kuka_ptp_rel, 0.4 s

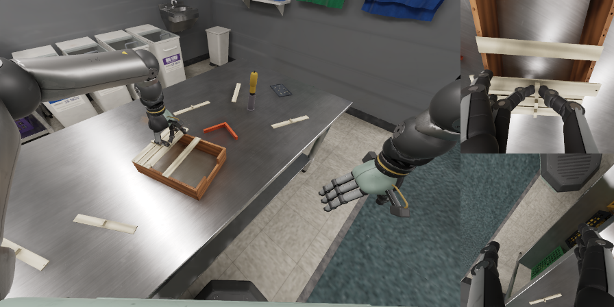R joints 137 68 -129 137 -82 15 64, 368 -327 193, 0 0 -100, 0 100 0, 126, tips 0 -75 145, 23 74 147, 0 74 147, -23 74 147. L joints 105 28 -119 69 -74 20 105, 646 261 126, 0 0 -100, -90 43 0, 2, tips 0 10 145, 23 -79 145, 0 -9 146, -23 -78 145. Torso joints 676. Base. Camera 133 1 641, 66 1 -75, 2 -100 0

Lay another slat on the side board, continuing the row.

L: PTP_REL {A1 -0.35, A2 0.20, A3 0.05, A4 0.22, A5 0.28, A6 -0.34, A7 0.11}
L: GRIP(0.0)
